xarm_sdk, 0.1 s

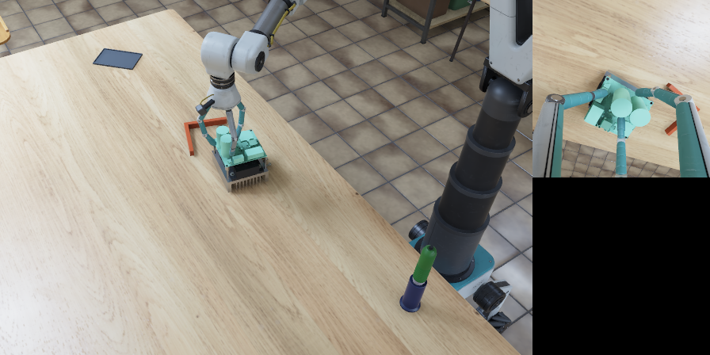R 580 -387 130, -2 -1 -100, -18 -98 1, 57, tips 0 -35 200, 31 18 200, -30 17 199. Base. Camera 1096 591 1141, -38 -58 -72, -84 54 1
arm.set_servo_cartesian([580.3, -386.9, 129.9, 179.4, 1.2, -10.6])
arm.set_gripper_position(279)
arm.move_thumb(0.0, -34.9, 199.7)
arm.move_index(30.7, 17.7, 199.5)
arm.move_middle(-30.3, 17.2, 199.5)
base.move(0.0, 0.0, 0.0)

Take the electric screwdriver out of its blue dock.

arm.set_servo_cartesian([580.7, -386.3, 134.8, 179.4, 1.2, -10.7])
arm.move_thumb(0.0, -34.2, 199.7)
arm.move_index(30.9, 18.1, 199.5)
arm.move_middle(-30.0, 17.4, 199.6)
base.move(0.0, 0.1, 0.0)
